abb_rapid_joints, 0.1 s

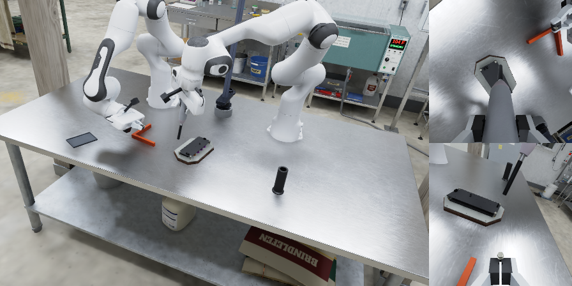R joints 14 28 -19 135 86 85 1, 497 -217 107, 0 97 -26, 96 7 28, 2. L joints -32 28 73 116 -16 55 12, 521 0 270, -13 -21 -97, -55 -80 25, 32. Camera 1554 472 842, -80 -26 -54, -36 93 8
T_ROB_R: MoveAbsJ [14.1,27.8,-19.0,135.4,85.6,85.4,1.2], vmax, fine, tool0;
T_ROB_R: g_MoveTo 1.7;
T_ROB_L: MoveAbsJ [-32.3,28.3,72.8,115.7,-15.6,55.2,12.4], vmax, fine, tool0;
T_ROB_L: g_MoveTo 31.9;

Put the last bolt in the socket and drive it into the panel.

T_ROB_R: MoveAbsJ [13.4,29.4,-17.2,135.2,87.5,88.5,8.7], vmax, fine, tool0;
T_ROB_R: g_MoveTo 0.0;
T_ROB_L: MoveAbsJ [-20.5,27.1,67.9,109.3,-19.0,59.0,19.2], vmax, fine, tool0;
T_ROB_L: g_MoveTo 0.0;
